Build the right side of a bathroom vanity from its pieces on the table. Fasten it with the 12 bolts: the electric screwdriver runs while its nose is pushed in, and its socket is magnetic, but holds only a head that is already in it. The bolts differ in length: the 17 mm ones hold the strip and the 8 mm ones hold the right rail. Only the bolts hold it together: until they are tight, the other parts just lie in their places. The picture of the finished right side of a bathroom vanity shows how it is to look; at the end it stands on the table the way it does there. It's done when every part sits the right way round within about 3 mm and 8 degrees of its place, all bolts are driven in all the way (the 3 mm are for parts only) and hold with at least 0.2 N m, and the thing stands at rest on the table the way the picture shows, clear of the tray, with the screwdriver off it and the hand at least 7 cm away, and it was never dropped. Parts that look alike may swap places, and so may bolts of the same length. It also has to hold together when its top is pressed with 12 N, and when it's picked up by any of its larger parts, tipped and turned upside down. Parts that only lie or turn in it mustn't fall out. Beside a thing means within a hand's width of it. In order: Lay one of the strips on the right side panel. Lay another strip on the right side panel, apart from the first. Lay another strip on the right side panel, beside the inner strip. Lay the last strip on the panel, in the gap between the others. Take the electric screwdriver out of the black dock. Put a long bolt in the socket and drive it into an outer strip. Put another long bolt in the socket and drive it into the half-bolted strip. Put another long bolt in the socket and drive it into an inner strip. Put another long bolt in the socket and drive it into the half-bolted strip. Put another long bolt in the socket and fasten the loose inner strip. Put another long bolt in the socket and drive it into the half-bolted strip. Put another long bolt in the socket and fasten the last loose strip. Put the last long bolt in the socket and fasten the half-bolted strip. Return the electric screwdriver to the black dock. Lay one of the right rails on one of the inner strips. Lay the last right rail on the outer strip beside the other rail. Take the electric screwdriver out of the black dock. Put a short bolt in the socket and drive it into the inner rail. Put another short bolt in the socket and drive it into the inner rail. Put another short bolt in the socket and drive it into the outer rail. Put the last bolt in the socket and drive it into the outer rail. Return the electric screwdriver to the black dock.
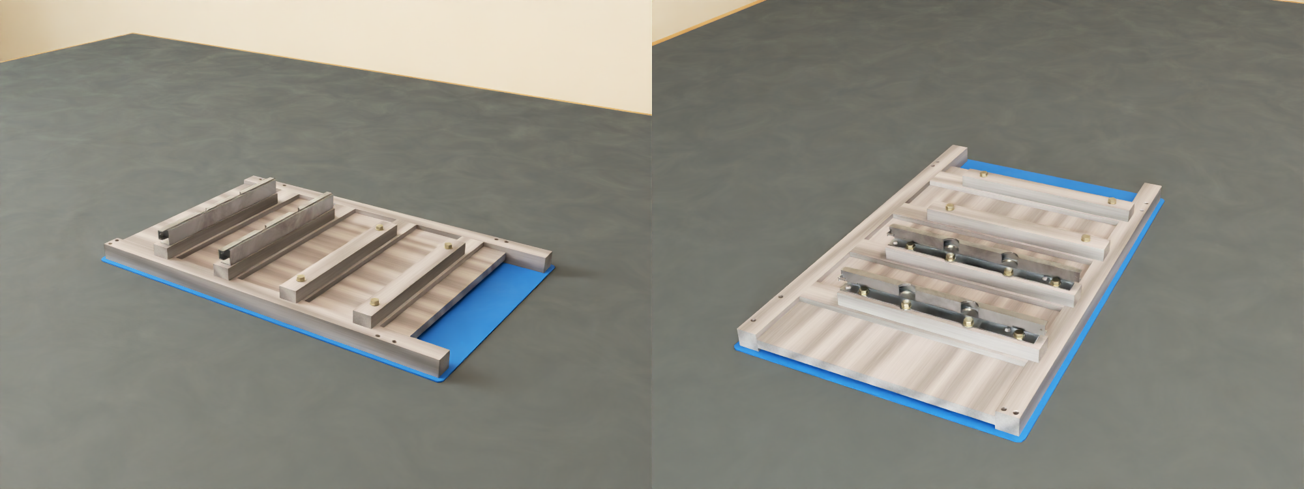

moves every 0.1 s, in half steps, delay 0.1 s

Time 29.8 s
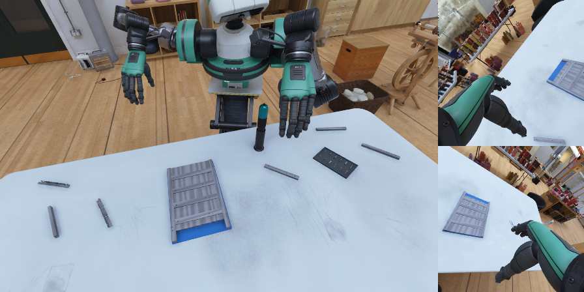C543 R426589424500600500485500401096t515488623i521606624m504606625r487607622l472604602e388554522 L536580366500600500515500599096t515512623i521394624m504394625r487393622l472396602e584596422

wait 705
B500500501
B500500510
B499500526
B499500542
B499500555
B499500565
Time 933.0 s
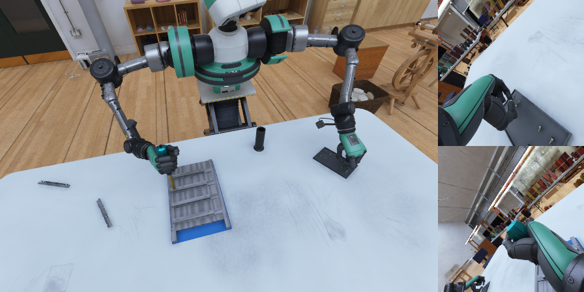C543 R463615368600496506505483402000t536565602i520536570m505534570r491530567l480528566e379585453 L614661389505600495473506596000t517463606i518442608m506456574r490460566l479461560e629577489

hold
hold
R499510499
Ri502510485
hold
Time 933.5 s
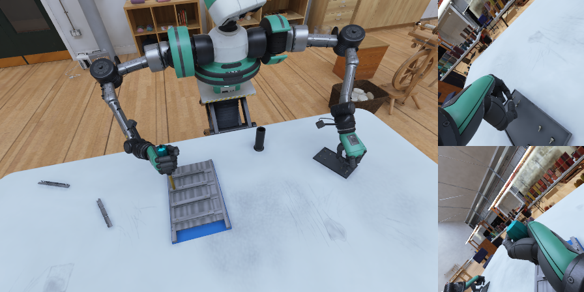C543 R463615368600496506505483402000t536565602i520536570m505534570r491530567l480528566e380585453 L614661389505600495473506596000t517463606i518442608m506456574r490460566l479461560e629577489

hold
hold
hold
hold
hold
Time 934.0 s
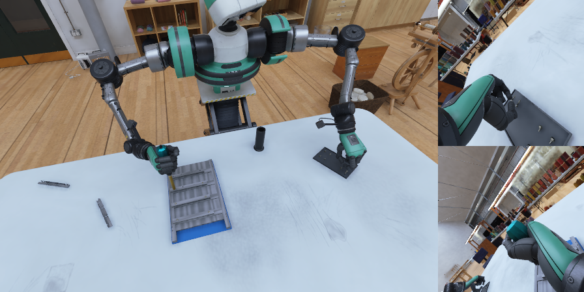C543 R463615368600496506505483402000t536565602i520536570m505534570r491530567l480528566e380585453 L614661389505600495473506596000t517463606i518442608m506456574r490460566l479461560e629577489

R500510500
hold
L499506499
L500518497
Ri501509484 L500526497
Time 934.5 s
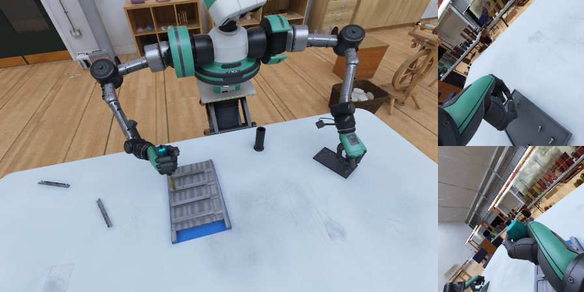C543 R463615368600496506505483402000t536565602i520536571m505534570r491530567l480528566e380586453 L614661389505600495473506596000t517463606i518442608m506456574r490460566l479461560e629577488

L500524497
L499520499497500500500
L500516500
L500512500
hold
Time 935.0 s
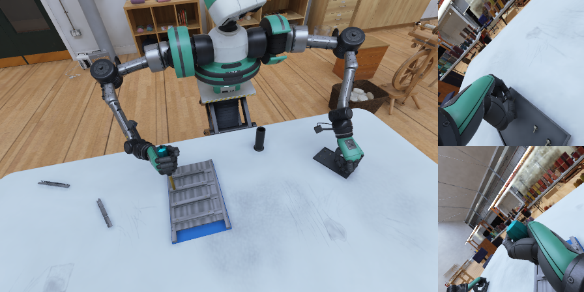C543 R463616368600496506505483402000t536565602i520536570m505534570r491530567l480528566e380586453 L614667389505600494473507596000t517463606i518442608m506456574r490460566l479461560e629579487

R499510499
hold
hold
hold
hold
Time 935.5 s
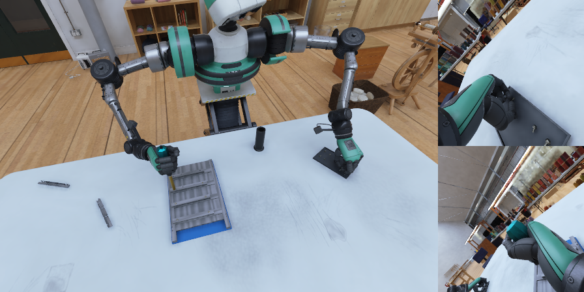C543 R463616368600496506505483402000t536565602i520536570m505534570r491530567l480528566e380586453 L614667389505600494473507596000t517463606i518442608m506456574r490460566l479461560e629579486

L500502497
Rl498510481 L501504499
L500506500
hold
L499504499
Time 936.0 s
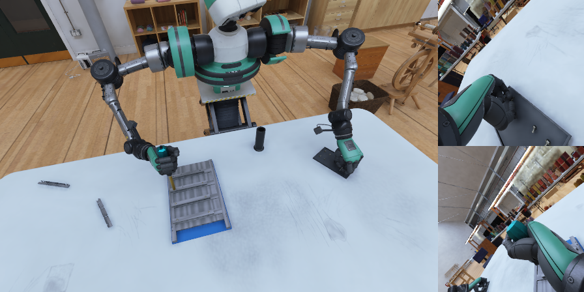C543 R463616368600496506505483402000t536565602i520536570m505534570r491529567l479528566e380586453 L614668389505600494473507596000t517463606i518442608m506456574r490460566l479461560e629579486

Rr498511486l499511481 Lt500497500i500504500
L499500499t500496500i500505500
R500510500
L500508500t500497500i500504500
Rr499511486 Lt500500499i500501499
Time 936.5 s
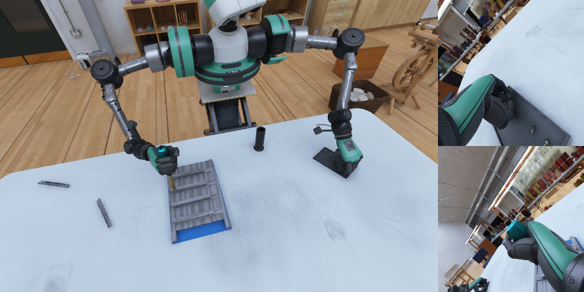C543 R463616368600496506505483402000t536565602i520536570m505534570r491529567l480528566e380586453 L614668389505600494473507596000t517460606i519446608m506456574r490460566l479461560e629579486

L500506500t501498498i501503498m500500498r500500498l500500498
Rt497505497 Lm500500497r500500497
Ri502509484 L500504500m500500497l501500497
Lm500500497r500500497
Lm500500497r500500497l501499497
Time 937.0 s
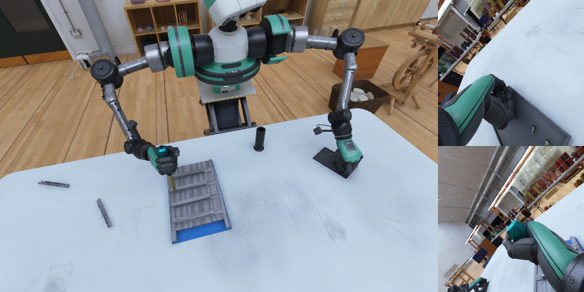C543 R463616368600497506505483402000t536565602i520536570m505534570r491530567l480528566e380586453 L614668389505600494473508596000t518460605i519447607m506456571r490460564l479461557e629580486

Lm500500497
Lm500500497r500500497l500500498
Lm500500497l500500498
Lm500500497r500499498e501542523
Lm500499498r500499498l500499499
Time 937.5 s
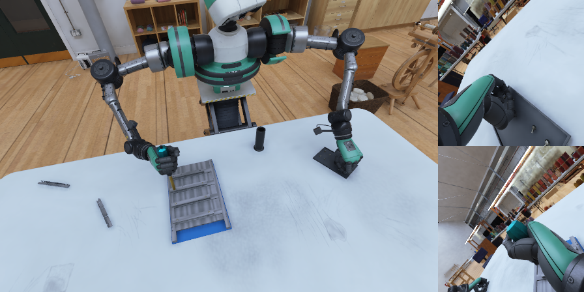C543 R463616368600497506505483402000t536565602i520536570m505534570r491530567l480528566e380586453 L614668389505600494473508596000t518460605i519447607m507456567r490460560l479460554e629580486

Ll500499499
Rm500511487 Lr500499499
Ll500499499
Lr500499499
Rr498511486
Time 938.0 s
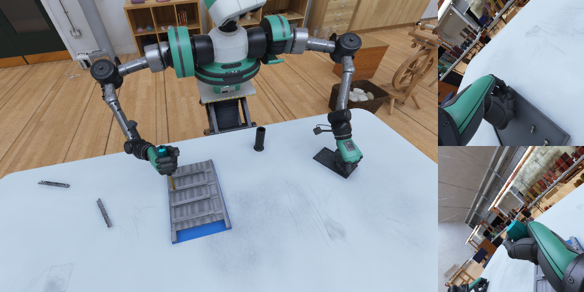C543 R463616368600496506505483402000t536565602i520536570m506534570r491530567l480528566e380586453 L614668389505600494473507596000t518460605i520447607m506455565r490459558l478459552e629585489

Rm499511487
hold
hold
hold
hold
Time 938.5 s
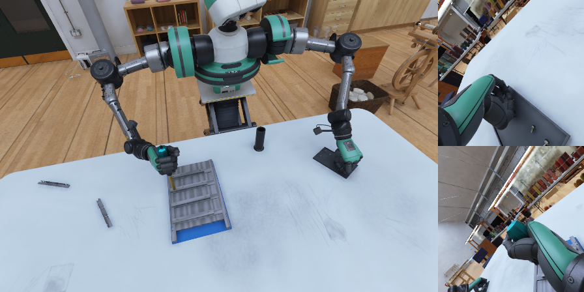C543 R463616368600496506505483402000t536565602i520536570m505534570r491530567l480528566e380586453 L614668389505600494473507596000t518460605i520447607m506455565r490458557l478459552e629585489

Rt498506497
hold
hold
Rt498506496
hold
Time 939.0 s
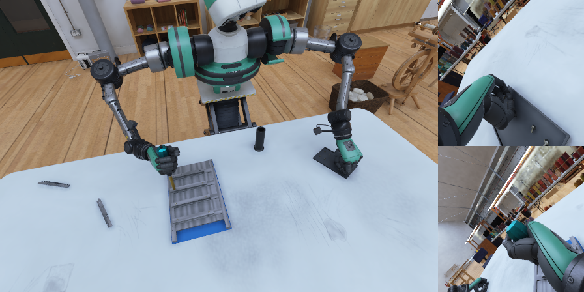C543 R463616368600496506505483402000t536565602i520536570m505534570r491530567l480528566e380586453 L614668389505600494473507596000t518460605i520447607m506455565r490458557l478459552e629585489

hold
hold
hold
Ri501509484
Rm500511487
hold
hold
hold
hold
Rr499511485
hold
Rl499511482
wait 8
Rm500511486l498510481
hold
hold
hold
hold
hold
hold
hold
Rt498505497
R499508499l499511481 L501500499
R496504499m499511486 L500490500t500498500l500500501
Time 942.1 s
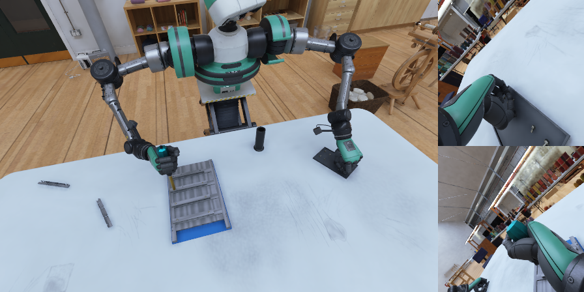C543 R463616368600497506505483402000t536565602i520536570m506534570r491530567l480528566e380586453 L614668389505600494473507596000t518460605i520447607m506455565r490458557l478459552e629585489

R496498499i502509484 L500476500501500499500r500500501
R494494500 L501460499i500502499m500500501
R494490500 L499452499503498503500l501501501
R496484499 L490454499506492508500
R497476500 L482464499510486515500r500500501
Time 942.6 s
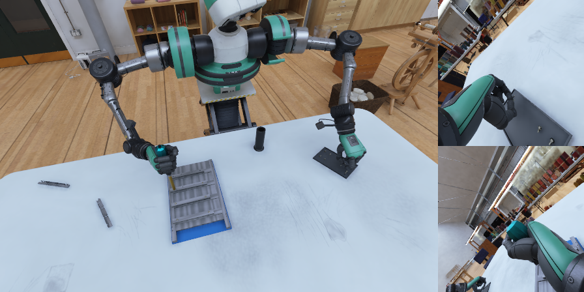C543 R463614367600495506505484401000t536565602i520536570m505534570r491530567l480528566e379584453 L613660389504600495472506596000t518460606i519447608m507455566r490458558l478459553e629583491

R500470503 L473478500514482521500m500501501
R503472503 L469490498515478525500
R506470505 L470494497517476526500
R512474511496496499500 L470494497517476526500
R521484525490492499500 L467494497517478526500
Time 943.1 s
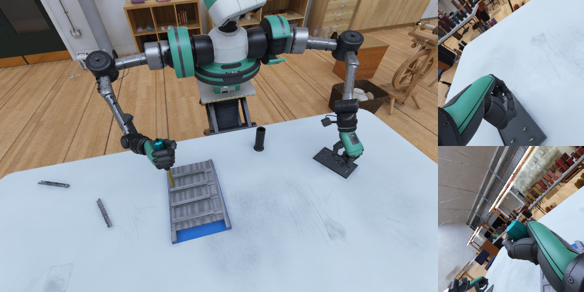C543 R463607368600494506505483402000t536565602i520536570m505534570r491530567l480528566e379578453 L606656389484598507456487589000t518460606i519447608m507456567r490458559l479460553e629581487

R528494534486490498500 L469494498517478526500l500500501
R531500540483490498500 L469494498517478526500
R533502544481488496500 L470498500517478526500
R534504545483488498500 L467500500517478526500
R536506544484488496500 L466498498515476525500
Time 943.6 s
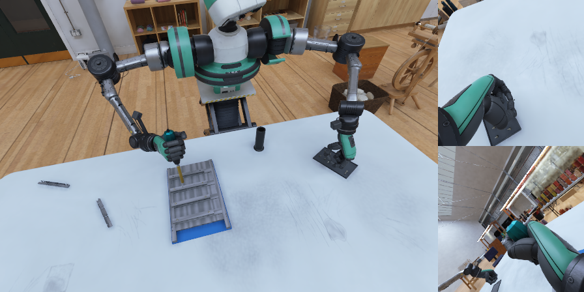C543 R470606377599492515512471405000t536565602i520536570m505534570r491530567l480528566e379581453 L597655389462591515446465576000t518460606i519447608m507456567r490458559l479460554e627582481

R536508544481488496500m500511487r498511485 L467498500516476523500
R533508544481486496500 L469498501518478525500
R533506544483486498500 L469498501517478526500
R533504544483488498500 L470498500517476526500
R533506544481488496500t498506497 L469498501517476526500e495500487
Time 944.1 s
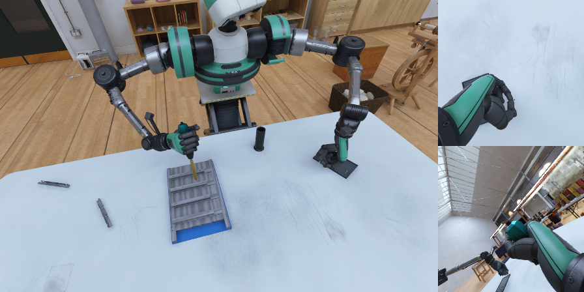C543 R479609390596491528522455413000t536565602i520536570m505534570r491530567l480528566e380591453 L587654389437576517442440555000t518460606i519447608m507456567r490458559l479460554e626583476

R536506544481488496500 L469496501517478526500
R536506544483488498500 L469494501515478525500
R534504543483488498500 L468496503515478525500
R533504544481488496500l498510482 L468496503517478526500
R533504544481488496500 L468498503517478526500
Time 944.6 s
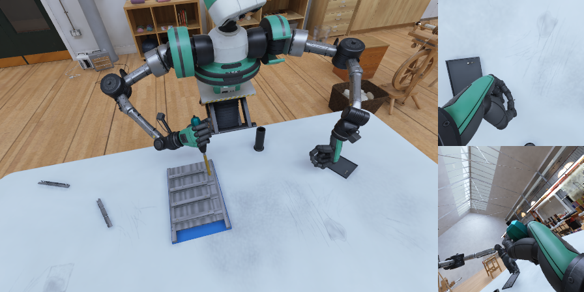C543 R488611401592492539528442424000t536565602i520536570m505534570r491530567l480528566e383601454 L578652389418557511449420533000t518460606i519447608m507456567r490458559l479460554e625584473

R536506544483486498500 L468498503517476526500i500502499
R536506544481486496500i501509484 L469500504517476526500
R536506544481488496500t497506496r499511485 L468500505517478526500
R533506544480488498500 L466498504517478526500
R533504547480488498500l499511481 L465496503517476526500
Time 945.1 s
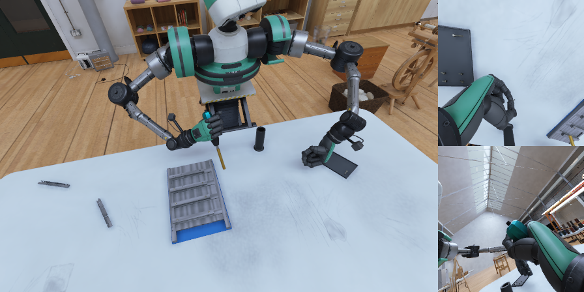C543 R498613413586496550533429437000t536565602i520536570m505534570r491530567l479528566e387610453 L568651389406535500465407511000t518460606i519447608m507456567r490458559l479460554e624587473

R533504547481488496500 L465496503515476525500
R534502545481488496500 L466496504515478525500
R536504544483488498500 L466496504515478528500
R536504544483488498500 L466498504515476528500
R534506543481488496500 L465498506517476526500
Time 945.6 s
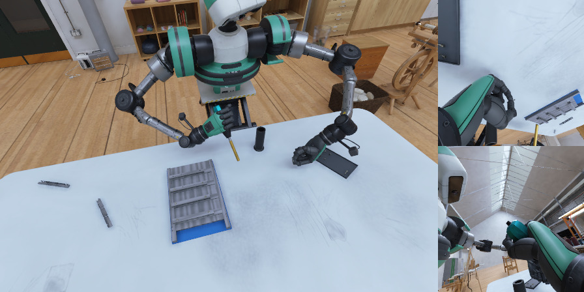C543 R505614424581500559536420451000t536565602i519536570m505534570r491530567l479528566e393617451 L560649389402516485485401493000t518460606i519447608m507456567r490458559l479460554e624590474

R534504543480488498500 L463498504515478525500
R534504543480488498500 L463498504515478525500
R533502544481488496500i502509484 L461498504517476526500
R533504544481488496500l499511481 L463496504517476526500
R534504543481488496500 L462496506517478526500e499508507
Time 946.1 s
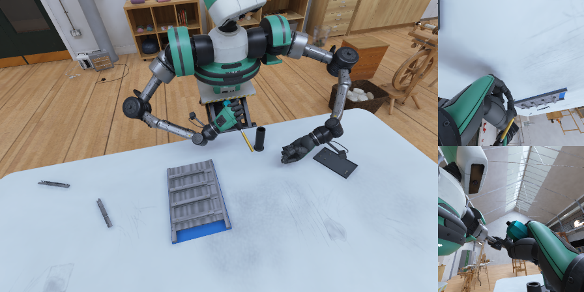C543 R514616436574507567537413468000t536565602i520536570m505534570r491530567l479528566e400623447 L551648389406497465511403478000t518460606i519447608m507456567r490458559l479460554e624594477

R534506534481490496500t498506497m500511486 L462498506515478525500
R533510520486492498500 L462496506515478525500
R530514503490494499500 L468496508514482521500
R525514488 L475490515508488512500
R521514481496500502500 L481488518502494507500
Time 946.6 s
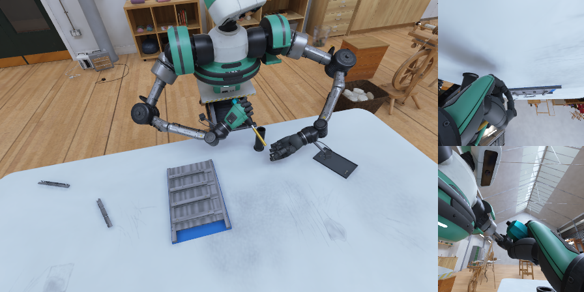C543 R523619443568513572536408482000t536565602i520536570m506534570r491530567l480528566e408628443 L541647390417484447536412470000t518460606i519447608m507456567r490458559l479460554e624597479

R514512483 L489492512
R508508488t498506496
R503504494 L500498500
hold
hold
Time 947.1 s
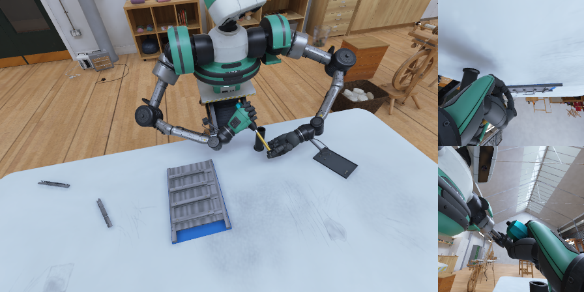C543 R526622439568514572536408483000t536565602i520536570m506534570r491530567l480528566e413630441 L539645392419482444540413470000t518460606i519447608m507456567r490458559l479460554e624597481

hold
R500498500497500500500
hold
hold
hold
hold
hold
hold
hold
hold
hold
hold
hold
hold
Rr499511486
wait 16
Rm500511487
hold
hold
hold
hold
hold
hold
hold
hold
hold
L501498501
L503496500
L504494498
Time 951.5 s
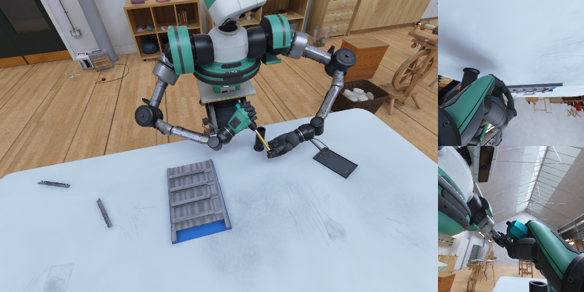C543 R526622439568514572536408484000t536565602i520536570m506534570r491530567l480528566e413630441 L539645392419482444540413470000t518460606i519447608m507456567r490458559l479460554e624597481

hold
hold
Rr498511485
hold
Lt500498498
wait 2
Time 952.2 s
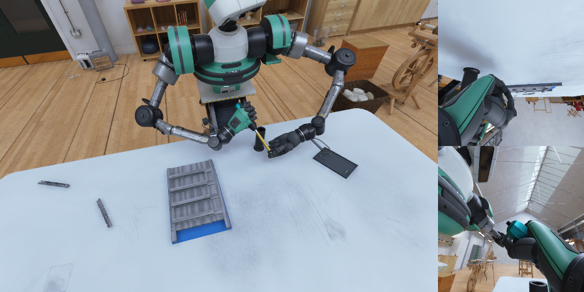C543 R526622439568514572536408484000t536565602i520536570m506534570r491530567l480528566e413630441 L540644391419482444540413470000t518460606i519447608m507456567r490458559l479460554e624597481

Lt500498499
hold
hold
hold
hold
Rm499511486r499511485
Rl498510481
hold
hold
hold
Rl499511481
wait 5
Rm500511487
Rt499506496
Lt501496498i501503499
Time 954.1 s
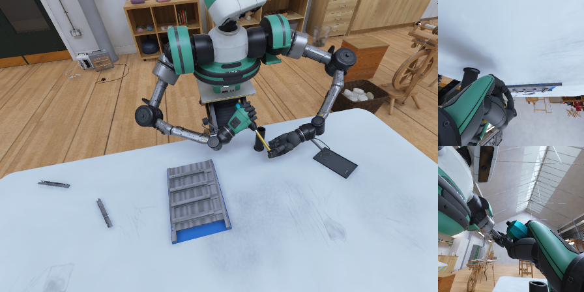C543 R526622439568514572536408484000t536565602i520536570m505534570r491530567l479528566e413630441 L540644391419482444540413470000t517460606i519447608m507456567r490458559l479460554e624597481

Lt501494497i501505498m500499499r499500499l500499499
Lm500499498r499499498l500499498
L500498503503500500500
L499496507i501505497m500499498r500499498l500499498
Rr499511486 L500496508503498500500m500500498
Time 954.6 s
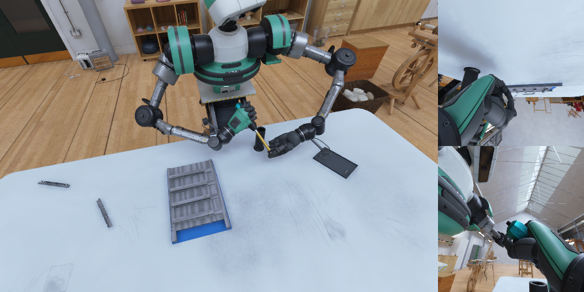C543 R526622439568514572536408484000t537565602i520536570m505534570r491530567l479528566e413630441 L540644392419483444540414469000t517460606i519447608m507455565r490457558l478459552e624597481

Rl499511481 L500498508503498500500
Rt498506496 L499498507m500500499r500500499
L497496506
L497496503
L497496503
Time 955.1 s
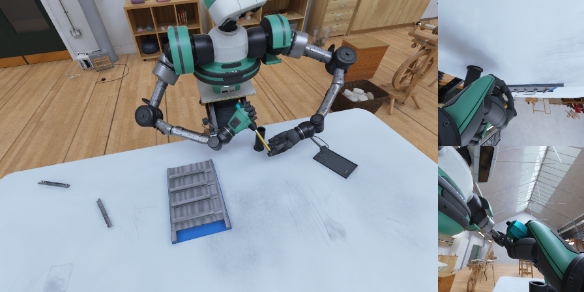C543 R526622439568514572536408484000t537566601i520536570m505534570r491530567l480528566e413630441 L539644393419483443540414468000t518460606i520447608m507455563r490457556l478458551e625596482

Rt497506497 L496498502
hold
L497498500
hold
L497496500
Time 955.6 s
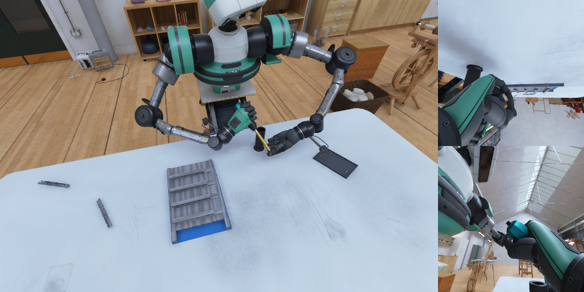C543 R526622439568514572536408483000t536565602i520536570m505534570r491530567l480528566e413630441 L539643393419483443540414468000t518460606i520447608m507455563r490457556l478458551e625596482

L496496502501498499500
L496496502508496491500
L497496503515494484500
L500496503516494480500
L500496503516496480500
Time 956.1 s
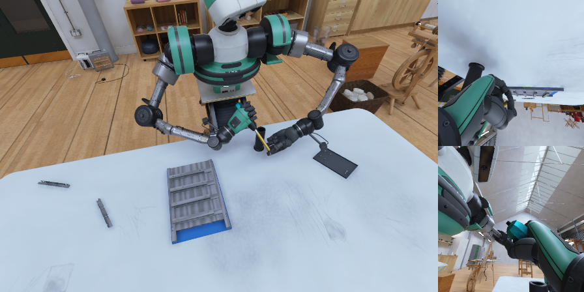C543 R526622439569514571536408484000t536565602i520536570m505534570r491530567l480528566e412630441 L538643393420493440535414464000t518460606i520447608m507455563r490457556l478458551e626593481

L500496503519504477500
Rt498506497 L499496501520512475500
L500498500520516472500
L500498500520518472500e485468451
L499498499522518471500
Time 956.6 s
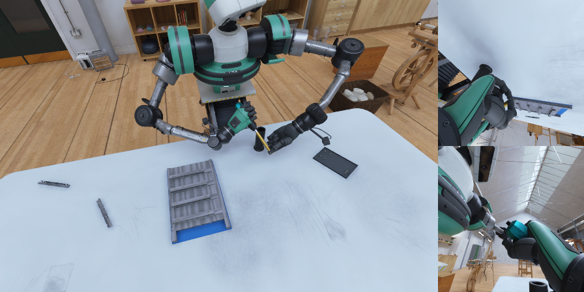C543 R526622439569514571536408484000t536565602i520536570m505534570r491530567l480528566e412630441 L539644394418521447512415448000t518460606i520447608m507455563r490457556l478458551e625585475

L496496499522516471500
Rr498511485 L496496499520516472500
Rm500511486 L497496500520518472500
L499496499520518472500
L499496499519518471500
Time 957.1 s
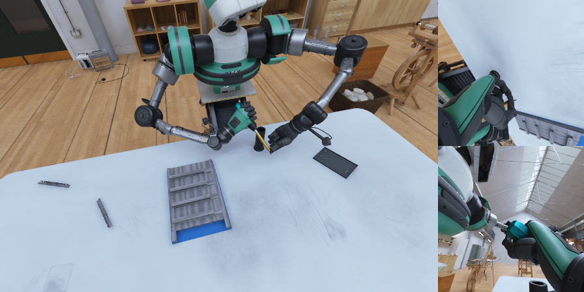C543 R526622439569514571536408483000t536565602i520536570m505534570r491530567l480528566e412630441 L539645394419546463486425435000t518460606i520447608m507455563r490457556l478458551e619578462

L499496499519518471500
Rt497506496 L499496499519518471500
L500498500520518472500
L499498501520518472500
Ri501509484 L497500500517518472500
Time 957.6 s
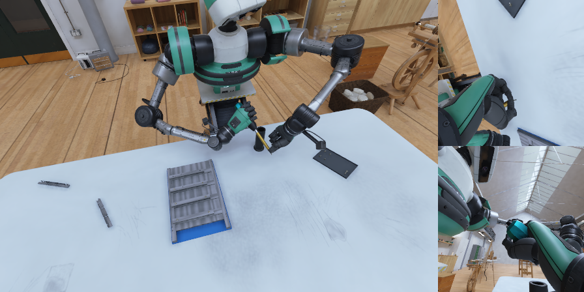C543 R526622439568514572536408484000t536565602i520536570m506534570r491530567l480528566e413630441 L539645395432572488456447428000t518459606i520447608m507455563r490457556l478458551e609573449

L496500499517516472500
L496500499517516472500i501506497e439486457
Rt498506496 L497498500515514473500
L500496500502506477500
L503498500492498482500i500506496
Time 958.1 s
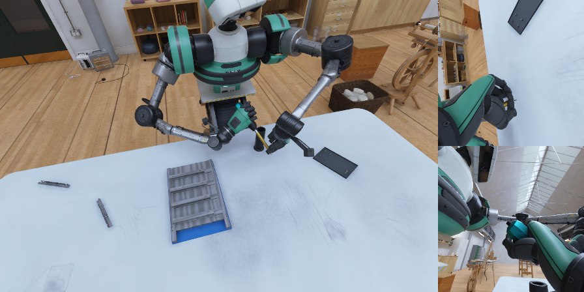C543 R526622439568514572536408483000t536565602i519536570m506534570r491530567l479528566e413630441 L539645395451587508436470429000t518459606i520448608m507455563r490457556l478458551e595569438

L504498498491496489500
Rr499511486 L503500500494498495500
Rl499510481 L501500499t502494497
hold
Ri502509484 L500498500
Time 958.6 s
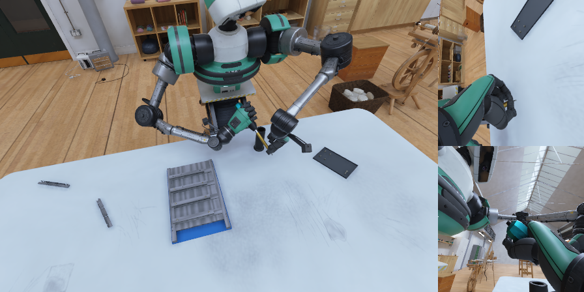C543 R526622439568514572536408484000t536566601i519536570m506534570r491530567l479528566e413630441 L540646395457590502435471430000t517459606i519447609m507455563r490457556l478458551e593567437

Rt498505497
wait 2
Rm500511487 L497498503504502504500
L496498504505502510500t501495498
L497500503496494519500
L500500503487486523500
